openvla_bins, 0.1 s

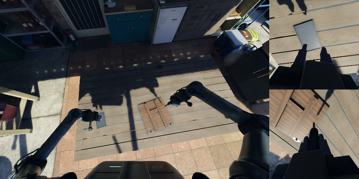R 324 112 783, -1 36 93, 36 -87 34, 29. L -330 262 823, 0 36 93, 98 18 -7, 40. Base. Head 0 69. Camera 1001, 0 -36 -93

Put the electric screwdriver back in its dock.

128 128 128 128 128 128 0 128 128 128 128 128 128 109 137 106 128 128 128
